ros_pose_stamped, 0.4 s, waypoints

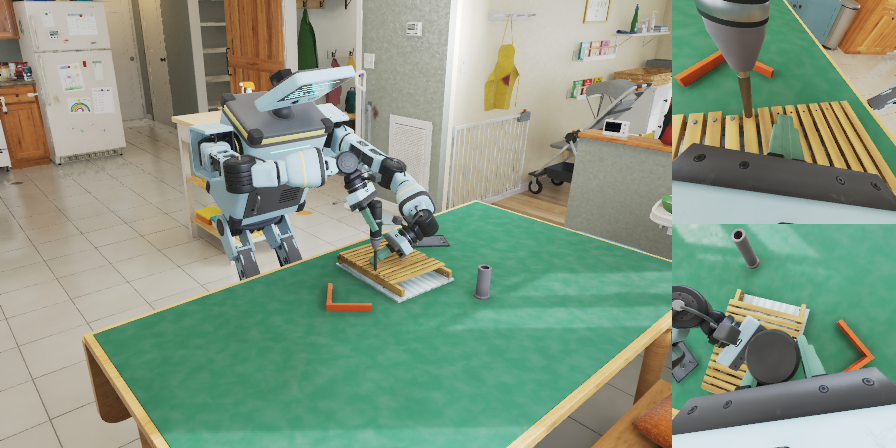R 631 -3 205, 47 22 -85, 43 -90 0, 36. L 589 25 60, -33 -78 -53, -92 39 0, 0. Base. Camera 1716 -1017 804, -73 57 -37, 62 78 0
right_pose: {position: {x: 0.6307, y: -0.0029, z: 0.2054}, orientation: {x: -0.940, y: -0.210, z: -0.262, w: 0.061}}
right_gripper: {position: 0.0365}
left_pose: {position: {x: 0.5889, y: 0.0253, z: 0.0604}, orientation: {x: 0.483, y: -0.729, z: 0.270, w: 0.403}}
left_gripper: {position: 0.0000}
base: {forward: 0.0000, left: 0.0000, turn_left: 0.000}

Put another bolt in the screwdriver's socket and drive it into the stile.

right_pose: {position: {x: 0.6310, y: -0.0029, z: 0.1977}, orientation: {x: -0.941, y: -0.209, z: -0.259, w: 0.063}}
right_gripper: {position: 0.0264}
left_pose: {position: {x: 0.5897, y: 0.0253, z: 0.0595}, orientation: {x: 0.483, y: -0.730, z: 0.269, w: 0.402}}
base: {forward: 0.0002, left: 0.0000, turn_left: 0.000}
